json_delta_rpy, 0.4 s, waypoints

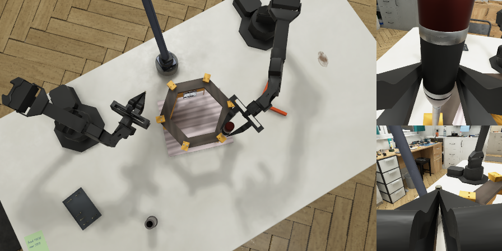R 153 -163 268, -49 86 -15, 86 50 3, 0. L 419 16 320, 16 -95 -29, -99 -17 1, 30. Camera 515 -192 1414, -16 10 -98, 50 87 0

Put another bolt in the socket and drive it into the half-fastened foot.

{"left": {"position": {"x": -0.2, "y": -1.5, "z": 5.5}, "rotation": {"roll": 0.5, "pitch": -0.2, "yaw": 0.3}, "grip": 0.38}}
